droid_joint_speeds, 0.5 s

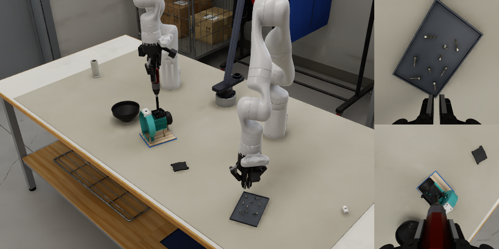R joints 24 27 -29 76 13 80 68, 415 -11 304, 0 0 -100, 86 50 0, 30. L joints -24 36 3 103 -7 44 -23, 465 505 78, -2 -7 -100, 81 -59 3, 7. Camera 1416 1238 1095, -57 -61 -54, -71 70 -4

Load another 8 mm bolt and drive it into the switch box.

[0.00, 0.00, 0.00, 0.00, 0.00, 0.00, 0.00, 0.77, 0.08, -0.01, 0.13, 0.06, 0.00, -0.12, -0.21, 0.90]
